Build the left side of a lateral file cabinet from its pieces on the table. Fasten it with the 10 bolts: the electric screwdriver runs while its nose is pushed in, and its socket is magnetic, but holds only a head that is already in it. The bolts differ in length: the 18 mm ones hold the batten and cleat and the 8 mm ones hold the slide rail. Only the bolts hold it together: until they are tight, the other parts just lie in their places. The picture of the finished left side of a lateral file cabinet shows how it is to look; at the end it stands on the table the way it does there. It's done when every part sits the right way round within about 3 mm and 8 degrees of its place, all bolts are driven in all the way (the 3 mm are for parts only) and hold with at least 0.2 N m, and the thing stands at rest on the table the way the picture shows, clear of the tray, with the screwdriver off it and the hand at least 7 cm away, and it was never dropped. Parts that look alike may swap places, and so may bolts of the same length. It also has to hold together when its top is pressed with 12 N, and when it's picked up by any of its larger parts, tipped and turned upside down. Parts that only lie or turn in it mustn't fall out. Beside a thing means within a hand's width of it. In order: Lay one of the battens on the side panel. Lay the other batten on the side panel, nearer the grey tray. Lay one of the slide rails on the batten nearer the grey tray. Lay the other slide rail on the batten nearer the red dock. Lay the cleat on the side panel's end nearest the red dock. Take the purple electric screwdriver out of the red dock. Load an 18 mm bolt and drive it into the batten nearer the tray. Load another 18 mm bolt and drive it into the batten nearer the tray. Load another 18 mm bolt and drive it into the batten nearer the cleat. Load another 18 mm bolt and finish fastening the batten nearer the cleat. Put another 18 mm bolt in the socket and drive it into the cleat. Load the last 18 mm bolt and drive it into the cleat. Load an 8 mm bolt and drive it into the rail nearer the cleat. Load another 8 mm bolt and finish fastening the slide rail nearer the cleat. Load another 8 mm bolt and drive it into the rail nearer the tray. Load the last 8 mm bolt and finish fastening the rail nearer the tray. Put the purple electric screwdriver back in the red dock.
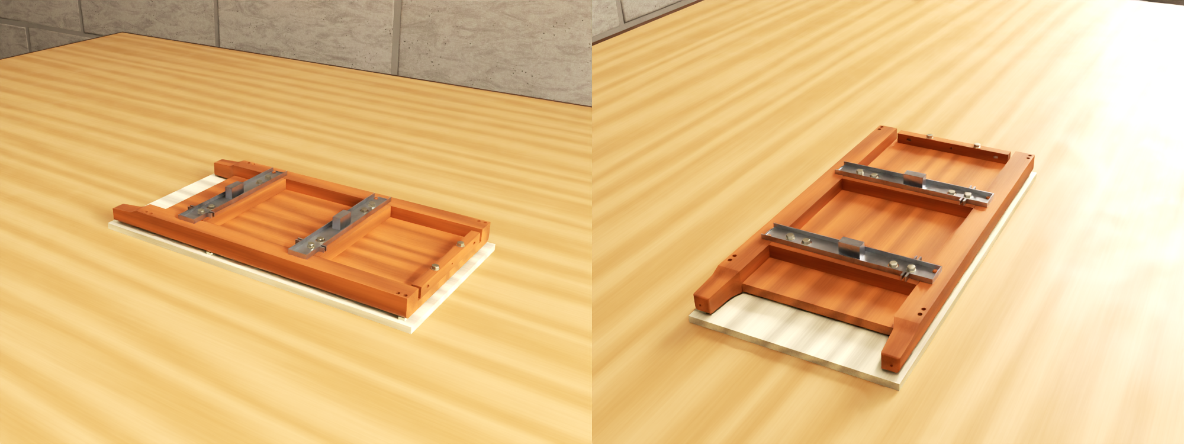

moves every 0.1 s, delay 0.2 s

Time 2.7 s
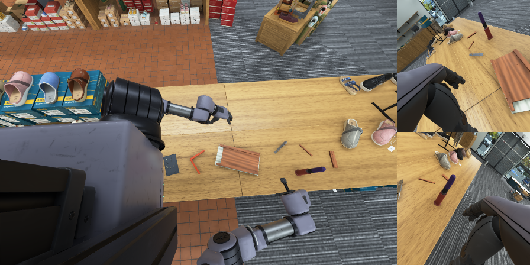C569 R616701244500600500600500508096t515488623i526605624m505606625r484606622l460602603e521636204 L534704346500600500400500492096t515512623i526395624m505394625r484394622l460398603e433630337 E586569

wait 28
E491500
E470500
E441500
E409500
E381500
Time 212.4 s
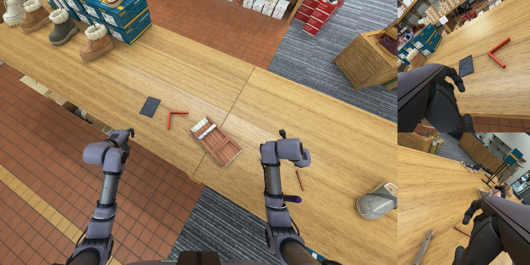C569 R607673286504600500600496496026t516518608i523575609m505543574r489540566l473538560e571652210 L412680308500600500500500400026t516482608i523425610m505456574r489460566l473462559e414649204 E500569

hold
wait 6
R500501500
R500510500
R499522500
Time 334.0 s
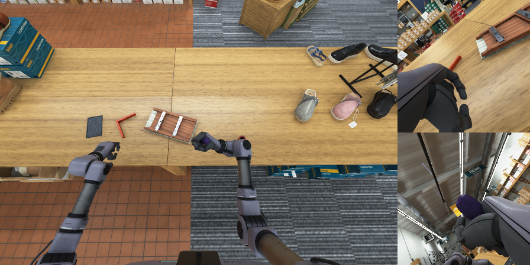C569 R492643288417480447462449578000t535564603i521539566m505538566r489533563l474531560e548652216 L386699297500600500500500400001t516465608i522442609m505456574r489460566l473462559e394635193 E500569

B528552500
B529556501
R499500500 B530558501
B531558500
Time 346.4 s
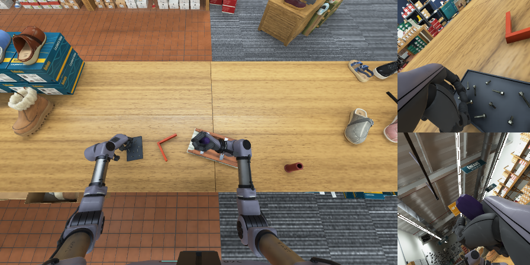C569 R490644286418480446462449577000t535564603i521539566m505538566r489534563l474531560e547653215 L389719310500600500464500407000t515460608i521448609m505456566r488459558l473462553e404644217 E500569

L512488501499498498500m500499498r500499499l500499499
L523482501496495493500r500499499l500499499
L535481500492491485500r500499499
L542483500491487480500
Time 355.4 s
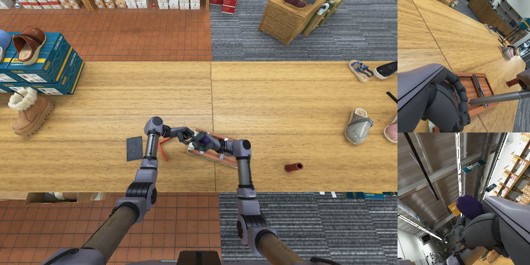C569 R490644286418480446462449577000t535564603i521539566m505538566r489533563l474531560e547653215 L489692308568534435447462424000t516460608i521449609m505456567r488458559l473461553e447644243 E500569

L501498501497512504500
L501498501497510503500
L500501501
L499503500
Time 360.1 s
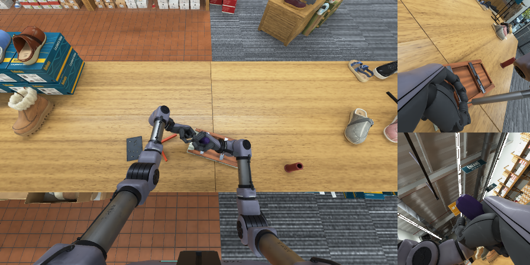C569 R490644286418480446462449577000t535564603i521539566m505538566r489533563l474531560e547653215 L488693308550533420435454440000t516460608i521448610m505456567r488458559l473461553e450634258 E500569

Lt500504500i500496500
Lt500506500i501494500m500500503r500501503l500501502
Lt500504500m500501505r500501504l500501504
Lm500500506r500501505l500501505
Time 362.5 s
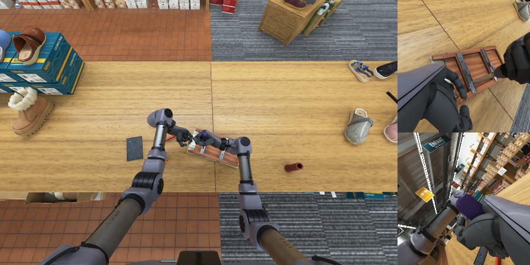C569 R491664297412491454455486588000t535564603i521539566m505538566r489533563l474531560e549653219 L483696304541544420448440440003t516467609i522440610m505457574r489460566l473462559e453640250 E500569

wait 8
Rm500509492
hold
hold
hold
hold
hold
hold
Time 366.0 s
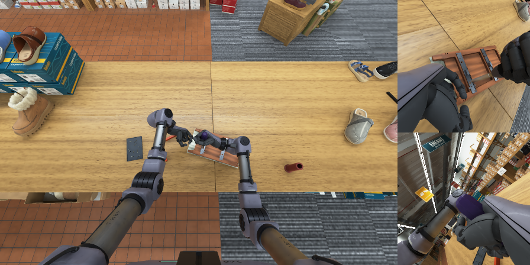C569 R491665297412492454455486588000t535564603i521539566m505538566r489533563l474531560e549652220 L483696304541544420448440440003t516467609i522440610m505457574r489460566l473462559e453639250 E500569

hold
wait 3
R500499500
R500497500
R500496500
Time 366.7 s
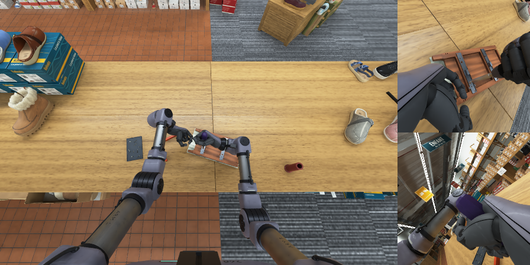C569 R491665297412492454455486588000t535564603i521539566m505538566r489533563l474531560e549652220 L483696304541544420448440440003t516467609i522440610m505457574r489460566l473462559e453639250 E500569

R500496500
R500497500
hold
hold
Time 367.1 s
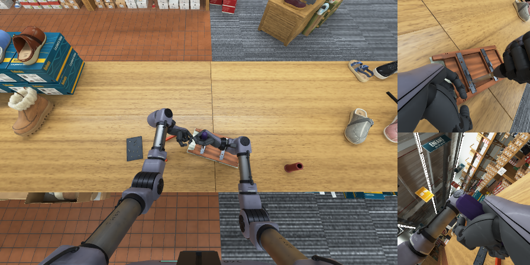C569 R489663298412491454455486588000t535564603i521539566m505538566r489533563l474531560e547651220 L481695305540544420447440440003t516467609i522440610m505457574r489460566l473462559e451638251 E500569

hold
hold
hold
hold
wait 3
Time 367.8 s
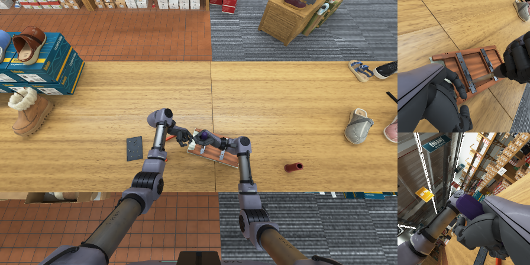C569 R491664297412491454455486588000t535564603i521539566m505538566r489533563l474531560e549653219 L483696304541544420448440440003t516467609i522440610m505457574r489460566l473462559e453639250 E500569

hold
hold
hold
hold
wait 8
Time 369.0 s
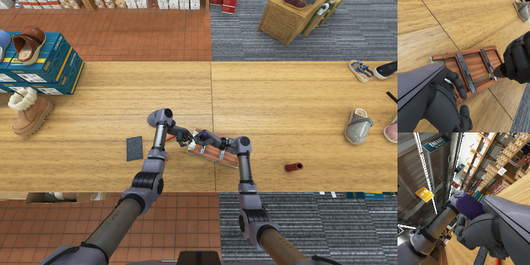C569 R491664297412491454455486588000t535564603i521539566m505538566r489533563l474531560e549653219 L483696304541544420448440440003t516467609i522440610m505457574r489460566l473462559e453639250 E500569

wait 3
R501501500
R501505500
R501506500
R500503500
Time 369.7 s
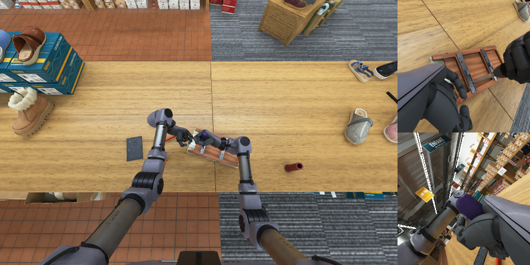C569 R491664297412491454455486588000t535564603i521539566m505538566r489533563l474531560e549653220 L483696304541544420448440440003t516467609i522440610m505457574r489460566l473462559e453639250 E500569

hold
hold
hold
hold
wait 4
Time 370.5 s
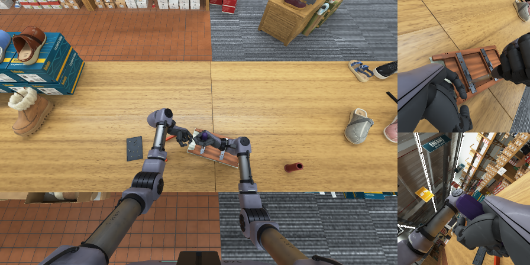C569 R491666297412491454455486588000t535564603i521539566m505538566r489533563l474531560e549652220 L483696304541544420448440440003t516467609i522440610m505457574r489460566l473462559e453639250 E500569

R500502500
R500504500
R500504500
R500503500
R500503500
R500503501
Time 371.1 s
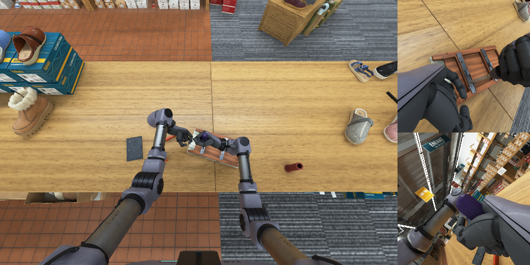C569 R491667297412491454455486588000t535564603i521539566m505538566r489533563l474531560e549652220 L483696304541544420448440440003t516467609i522440610m505457574r489460566l473462559e453639250 E500569

R500504501
R500504500
R500504499
R500504499
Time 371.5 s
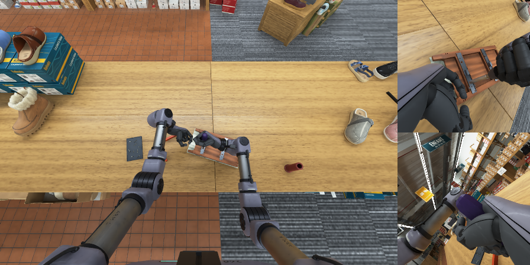C569 R491668297412492453455486588000t535564603i521539566m505538566r489533563l474531560e549652221 L483696304541544420448440440003t516467609i522440610m505457574r489460566l473462559e453639250 E500569

R501504500
R501504500
hold
R501504499
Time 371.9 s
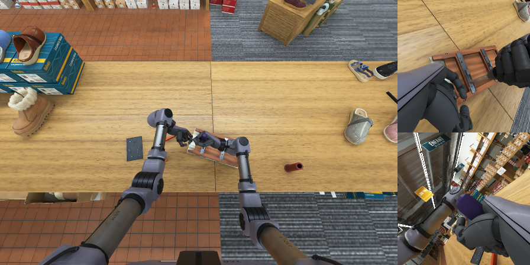C569 R490669297412492454455486588000t535564603i521539566m505538566r489533563l474531560e549652221 L483696304541544420448440440003t516467609i522440610m505457574r489460566l473462559e453639250 E500569

hold
R501504500
R501505500
hold
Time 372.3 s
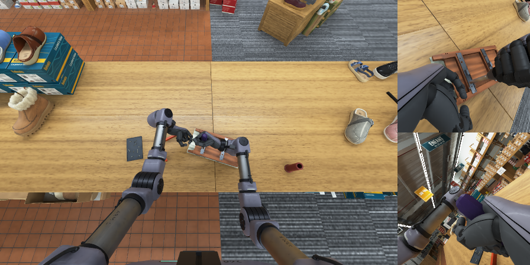C569 R490669297412492454455487588000t535564603i521539566m505538566r489533563l474531560e549652221 L483696304541544420448440440003t516467609i522440610m505457574r489460566l473462559e453639250 E500569

hold
hold
hold
hold
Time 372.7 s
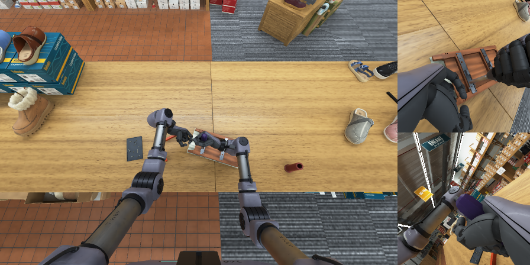C569 R490669297412492454455487588000t535564603i521539566m505538566r489533563l474531560e549652221 L483696304541544420448440440003t516467609i522440610m505457574r489460566l473462559e453639250 E500569

hold
hold
R502505499
hold
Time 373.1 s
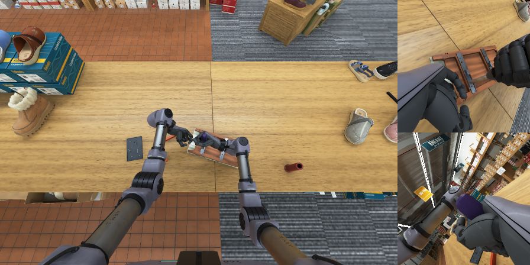C569 R490669297412492454455487588000t535564603i521539566m505538566r489533563l474531560e549652221 L483696304541544420448440440003t516467609i522440610m505457574r489460566l473462559e453639250 E500569

hold
R501504500
hold
hold
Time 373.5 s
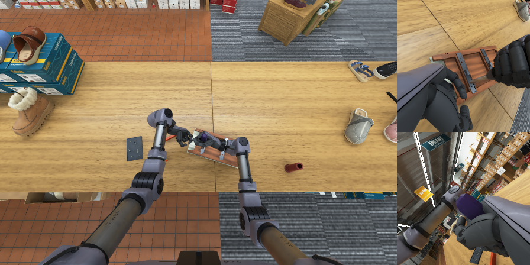C569 R490670297412492454455487588000t535564603i521539566m505538566r489533563l474531560e549652221 L483696304541544420448440440003t516467609i522440610m505457574r489460566l473462559e453640250 E500569

R502504499
hold
hold
R501505500
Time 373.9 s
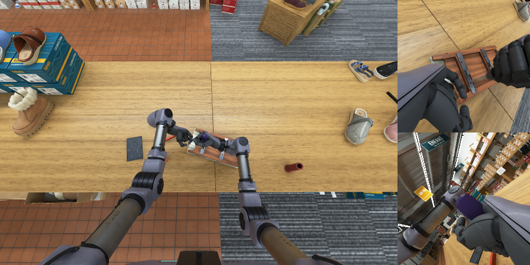C569 R490670297412492454455487588000t535564603i521539566m505538566r489533563l474531560e549652221 L483696304541544420448440440003t516467609i522440610m505457574r489460566l473462559e453639250 E500569

Rm500509492
hold
hold
hold
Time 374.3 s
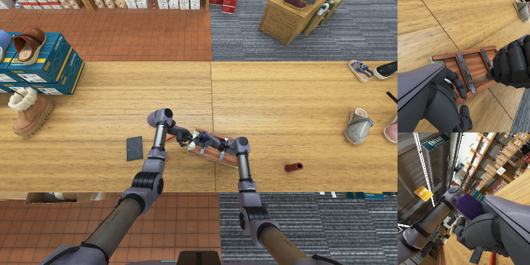C569 R490670297412492454455487588000t535564603i521539566m505538566r489533563l474531560e549652221 L483696304541544420448440440003t516467609i522440610m505457574r489460566l473462559e453639250 E500569

hold
hold
hold
hold
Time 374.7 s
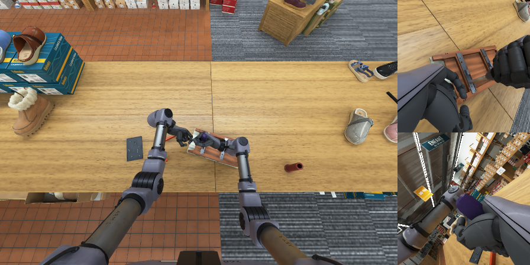C569 R490670297412492454455487588000t535564603i521539566m505538566r489533563l474531560e549652221 L483696304541544420448440440003t516467609i522440610m505457574r489460566l473462559e453639250 E500569

hold
hold
R502504500
hold
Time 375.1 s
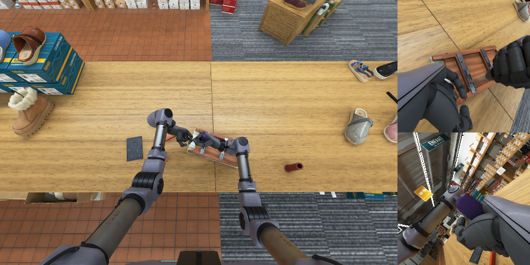C569 R490670297412492454455487588000t535564603i521539566m505538566r489533563l474531560e549652221 L483696304541544420448440440003t516467609i522440610m505457574r489460566l473462559e453639250 E500569

hold
R501505499
hold
hold
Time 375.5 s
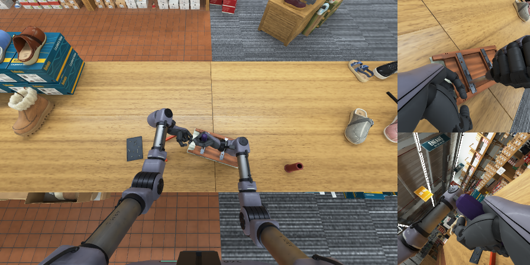C569 R490670297412492454455487588000t535564603i521539566m505538566r489533563l474531560e549652222 L483696304541544420448440440003t516467609i522440610m505457574r489460566l473462559e453640250 E500569

hold
R502504500
hold
hold
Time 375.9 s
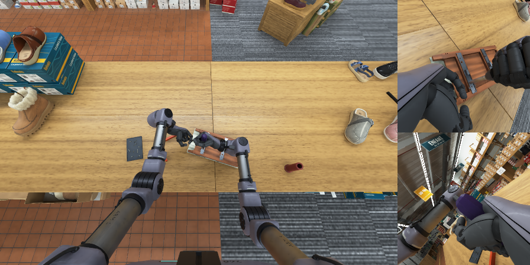C569 R490671297412493454455487588000t535564603i521539566m505538566r489533563l474531560e549652221 L483696304541544420448440440003t516467609i522440610m505457574r489460566l473462559e453639250 E500569

hold
Rr499508490
R501505500
hold
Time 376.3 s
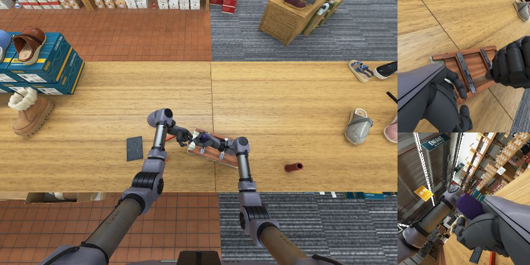C569 R490671297412492453455487588000t535564603i521539566m505538566r489533562l474531560e549652222 L483696304541544420448440440003t516467609i522440610m505457574r489460566l473462559e453640250 E500569

hold
hold
hold
hold
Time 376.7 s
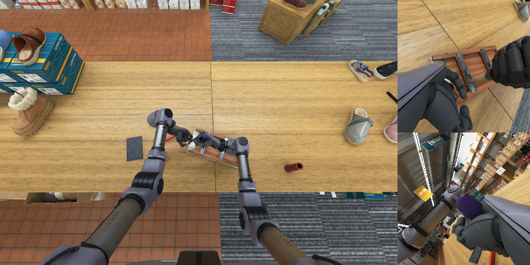C569 R490671297412493454455487588000t535564603i521539566m505538566r489533562l474531560e549652222 L483696304541544420448440440003t516467609i522440610m505457574r489460566l473462559e453639250 E500569

hold
hold
hold
hold
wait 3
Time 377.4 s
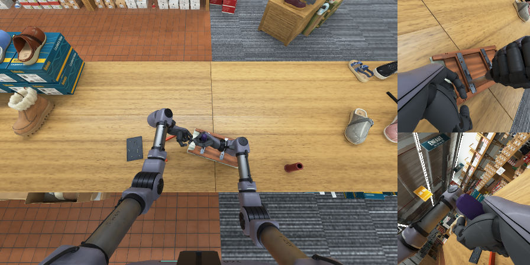C569 R490671297412493454455487588000t535564603i521539566m505538566r489533562l474531560e549652222 L483696304541544420448440440003t516467609i522440610m505457574r489460566l473462559e453639250 E500569

hold
hold
hold
hold
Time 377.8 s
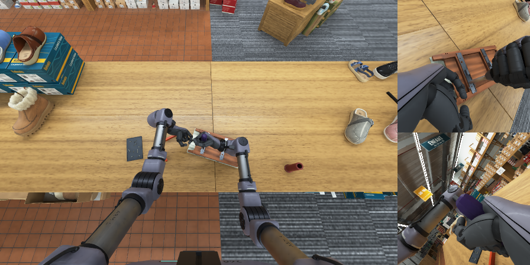C569 R490671297412493454455487588000t535564603i521539566m505538566r489533563l474531560e549652222 L483696304541544420448440440003t516467609i522440610m505457574r489460566l473462559e453639250 E500569

hold
hold
hold
hold
hold
hold
hold
Rr499508491
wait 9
Rl498509488
hold
hold
hold
hold
Rr499508490
Rm500509491
R502503499 L495499499500499500500t500499499i500501499
R502500499 L484496498502496501500t500496499i500504498m500500499r500500499
R503498498501500502500 L471496496505491503500t501494498i500506497m500500497r500500497l500500498
R507499494504500505500 L461500492509482507500t501494497i500506497
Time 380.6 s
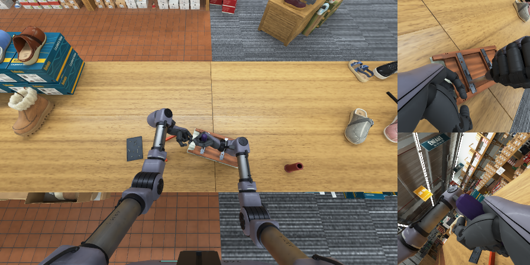C569 R490671297412493454455487588000t535564603i521539566m505538566r489534563l474531560e549652221 L482695304541544420448440439003t516467608i522441610m505457574r489460566l473462559e453640250 E500569

R512500490506500507500 L456503489512475510500t500501501i500498501m500500501r500500502l500500501
R514501488507500508500l498509487 L456504487512472511500r500500503
R515501488508500509500 L457505488512471513500
R515502488508500509500 L460507489511472514500i500499501
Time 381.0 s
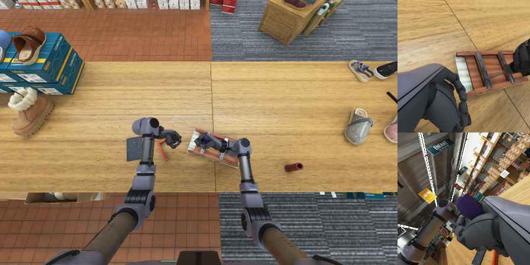C569 R491668296412490454456480588000t535564603i521539566m505538566r489534563l474531560e550651221 L465694303553558438470445422000t516461606i522446607m505457572r489460563l473462558e442648233 E500569

R515503488508500509500 L461509489509472515500
R513504489507499508500 L461509490507472516500
R511503491506499506500 L461509490506472517500
R508501494504500504500 L462510490504472518500
